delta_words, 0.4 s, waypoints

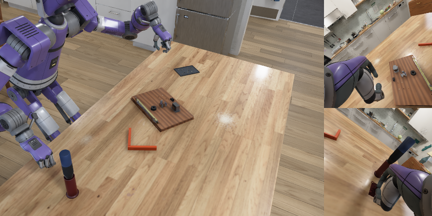R -382 890 728, 5 100 -3, 84 -6 -53, 0, tips 17 37 106, 19 53 108, 7 45 63, -10 43 56. L 49 681 1353, 0 100 0, -82 0 57, 10, tips 17 -29 106, 18 -65 108, 6 -43 74, -10 -40 66. Base. Camera 1717, 5 62 79, 100 -8 0

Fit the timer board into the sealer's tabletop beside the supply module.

R right 60 up 12 away 91 ccw 25t500505498i501495497m500500500r500500500 L right 0i500500500m500500500r500500500 B500500500
